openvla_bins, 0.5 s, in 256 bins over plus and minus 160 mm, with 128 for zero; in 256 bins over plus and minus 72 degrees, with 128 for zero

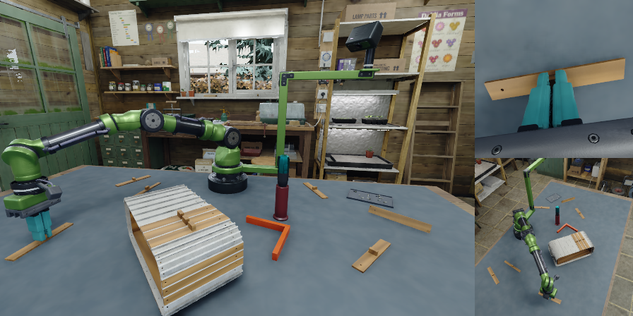R -518 202 580, -1 97 24, -16 24 -96, 7. Camera 366, 0 -97 -26

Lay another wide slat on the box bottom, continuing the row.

131 111 122 128 129 128 0
